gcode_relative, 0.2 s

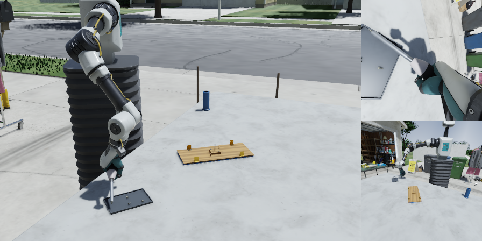R 78 -632 36, 38 29 -88, -92 2 -39, 0, tips 35 64 102, 20 38 67, 6 35 69, -9 32 63, -23 33 58. Base. Camera 208 -1821 692, 8 93 -35, 100 -9 -1

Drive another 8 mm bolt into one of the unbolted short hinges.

G91 G1 X4.2 Y1.7 Z8.7 A-0.2 B0.3 C3.2 S0.0
